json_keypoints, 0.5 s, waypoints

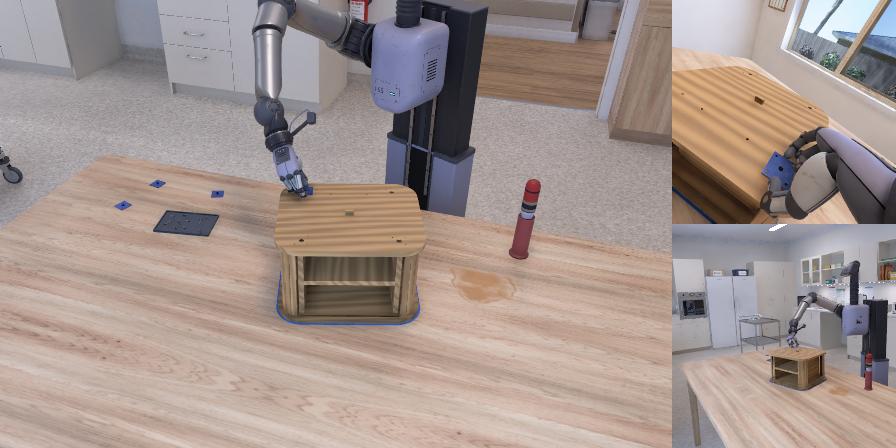R 504 82 185, -29 31 -91, 73 69 1, 18, tips 14 19 91, 14 60 91, 5 38 53, -9 36 47. Base. Camera 1344 953 912, -61 -56 -56, -68 73 1
{"arm": {"points": [538.4, 44.5, 293.6, 490.2, 69.1, 184.8, 517.4, 94.8, 185.0], "thumb": [13.9, 18.9, 90.8], "index": [13.9, 60.5, 91.2], "middle": [5.3, 37.5, 52.9], "ring": [-8.5, 36.2, 46.8]}, "base": [0.0, 0.0, 0.000]}

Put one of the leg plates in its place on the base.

{"arm": {"points": [538.2, 44.2, 293.5, 486.4, 65.4, 184.7, 521.3, 98.0, 185.0], "thumb": [12.2, 11.4, 90.7], "index": [13.1, 69.1, 91.1], "middle": [5.3, 36.5, 57.9], "ring": [-8.5, 35.2, 50.8]}, "base": [-0.1, -0.1, 0.000]}
